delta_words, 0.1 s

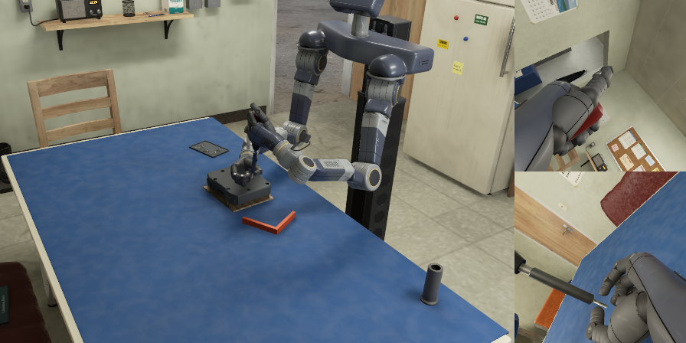R 4 817 1563, 52 1 -85, -85 6 -52, 7, tips 18 31 106, 18 63 108, 6 44 72, -10 40 63, -22 39 56. L 19 594 1584, -14 -44 89, 93 24 27, 0, tips 68 -94 79, 22 -48 91, 5 -38 81, -11 -33 69, -28 -40 73. Base. Camera 1728, 1 45 89, 100 -2 0

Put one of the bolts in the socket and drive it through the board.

R left 5 down 1 away 10 tipaway 1 tipleft 1 open 1t500499500i500500500m500500502r500500501l501500501 L right 2 up 8 away 2 tipaway 0 open 1t497499501i500502496m500499494r500498496l500500497 B500500500
